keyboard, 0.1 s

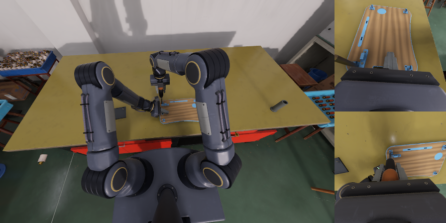R -42 562 492, 0 100 -2, 100 0 9, 34. L -3 693 406, 77 63 7, 9 0 -100, 0. Base. Camera 719, 0 86 51, 100 0 0

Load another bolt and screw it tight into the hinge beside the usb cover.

R> x10
